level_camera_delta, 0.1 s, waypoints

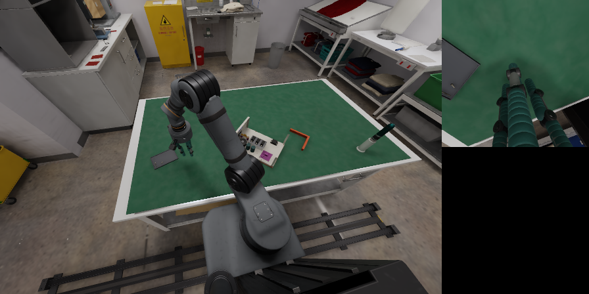R -183 674 467, 2 100 -1, 89 -1 45, 34. Base. Camera 773, 0 80 60, 100 0 0

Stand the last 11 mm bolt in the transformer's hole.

R408534502501500501500 B500499500
